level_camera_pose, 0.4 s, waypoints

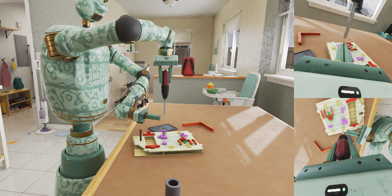R 90 107 940, 1 100 -1, -99 1 -12, 34. L 60 301 953, 95 8 -31, -31 -1 -95, 2. Base. Camera 410, 0 20 98, 100 0 0
R522527485501600499401501488034 L515575488595508469469499405002 B500500500

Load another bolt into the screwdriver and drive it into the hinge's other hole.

R522526485501600499401501488024 L517575487595507468468500405000
